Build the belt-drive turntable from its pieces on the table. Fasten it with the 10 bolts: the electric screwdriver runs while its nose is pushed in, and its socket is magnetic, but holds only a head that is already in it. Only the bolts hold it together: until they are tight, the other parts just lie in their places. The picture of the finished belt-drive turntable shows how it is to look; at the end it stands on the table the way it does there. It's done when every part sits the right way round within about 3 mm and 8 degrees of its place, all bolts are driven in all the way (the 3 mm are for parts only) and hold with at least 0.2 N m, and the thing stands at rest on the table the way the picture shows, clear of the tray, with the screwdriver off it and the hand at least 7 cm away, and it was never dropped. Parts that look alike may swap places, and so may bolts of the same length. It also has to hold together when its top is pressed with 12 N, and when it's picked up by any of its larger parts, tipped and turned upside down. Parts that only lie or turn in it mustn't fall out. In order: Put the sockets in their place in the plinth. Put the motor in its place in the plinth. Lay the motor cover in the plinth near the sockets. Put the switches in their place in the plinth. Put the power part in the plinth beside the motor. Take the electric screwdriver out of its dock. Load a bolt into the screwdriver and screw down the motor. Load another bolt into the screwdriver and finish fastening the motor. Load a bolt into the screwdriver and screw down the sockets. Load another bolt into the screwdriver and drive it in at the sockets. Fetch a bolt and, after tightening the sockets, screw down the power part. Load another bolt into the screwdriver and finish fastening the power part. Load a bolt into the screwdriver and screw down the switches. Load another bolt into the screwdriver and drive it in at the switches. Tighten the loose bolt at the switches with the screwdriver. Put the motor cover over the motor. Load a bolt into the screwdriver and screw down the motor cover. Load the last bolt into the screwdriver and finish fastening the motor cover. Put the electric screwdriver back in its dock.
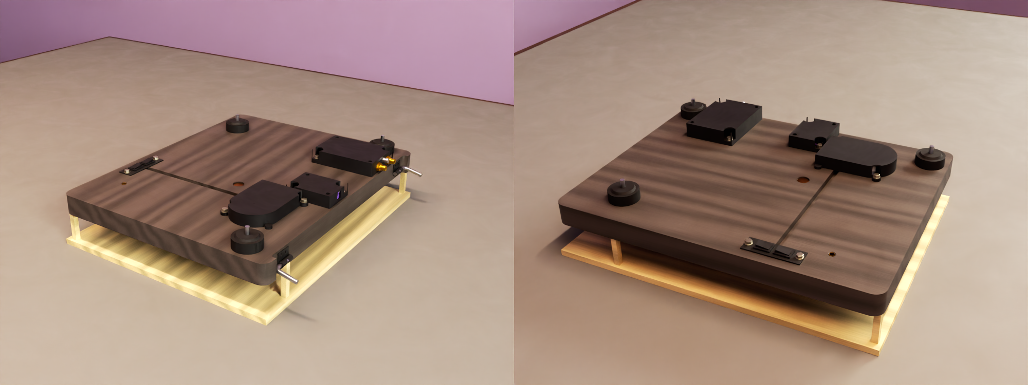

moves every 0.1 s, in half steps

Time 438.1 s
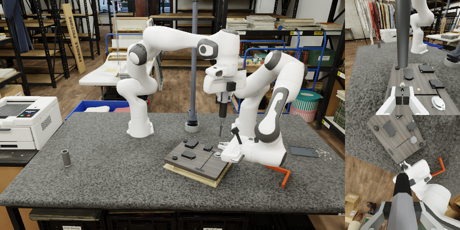C526 R558608514501600497592500540032e467569593 L558667515415509552552500585002e644585569

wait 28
R500506500
R500516500
R500522500e492500496
R500518500
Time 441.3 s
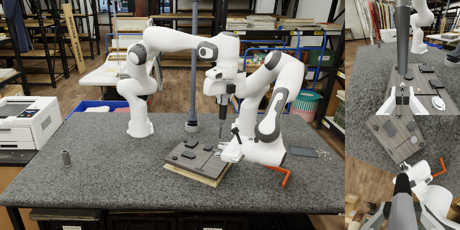C526 R558611514501600497592500540032e467569593 L558667515415509552552500585002e644585569

R500516500
R500510500
R500508500
R500508500
